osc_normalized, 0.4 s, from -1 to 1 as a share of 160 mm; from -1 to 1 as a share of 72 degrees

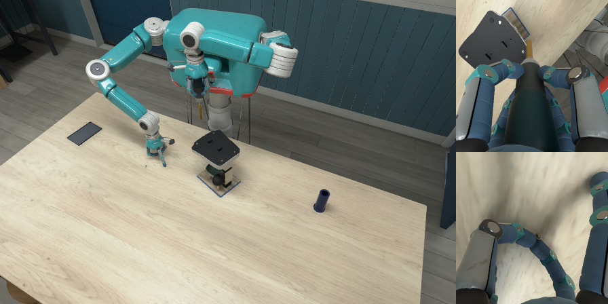R 390 -183 8, 0 0 -100, 75 -66 0, 0, tips 0 -4 111, 76 0 122, 0 6 111, -76 0 122. L 361 49 405, 0 0 -100, -34 -94 0, 22, tips 0 17 122, 20 0 123, 0 -18 123, -16 0 123. Base. Camera 1212 430 1079, -64 -21 -74, -29 96 -1

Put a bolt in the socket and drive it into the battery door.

[-0.003, 0.001, -0.044, 0.000, 0.000, 0.000, 1.00, 0.000, -0.032, 0.026, 0.000, 0.000, 0.000, 0.000, 0.055, 0.045, -0.011, 0.000, -0.005, 0.000, 0.000, 0.000, 0.000, 0.000, 0.000, 0.88, 0.000, 0.000, 0.000, 0.000, 0.000, 0.000, 0.000, 0.000, 0.000, 0.000, 0.000, 0.000, 0.000, 0.000, 0.000]
